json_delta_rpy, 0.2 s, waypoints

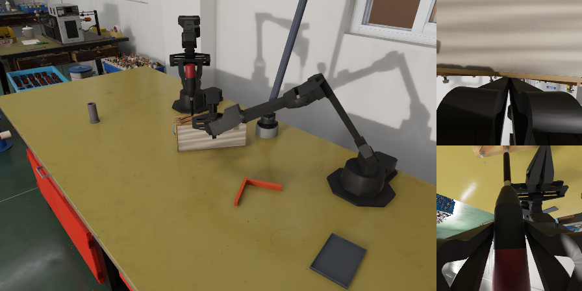R 336 -106 288, 45 60 -66, -80 60 0, 36. L 276 -64 135, -56 -76 -31, 81 -59 -1, 0. Camera 1002 781 664, -58 -64 -50, -74 67 1

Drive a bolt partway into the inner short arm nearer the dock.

{"right": {"grip": 0.40}, "left": {"position": {"x": -0.2, "y": 0.2, "z": 0.0}}}
